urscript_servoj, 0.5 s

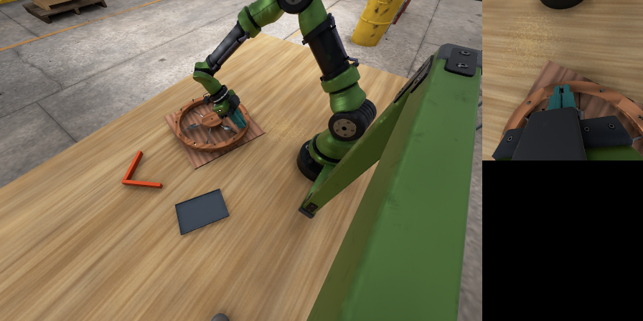R joints 5 41 24 98 -46 95 161, 321 55 52, -53 -20 -82, -31 95 -3, 6. Camera 23 444 534, 34 -44 -83, -79 -61 0
servoj([0.0932, 0.7241, 0.4226, 1.7140, -0.8041, 1.6600, 2.8033])
rq_move(238)

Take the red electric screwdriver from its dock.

servoj([0.0928, 0.7248, 0.4223, 1.7143, -0.8035, 1.6576, 2.8048])
rq_move(219)
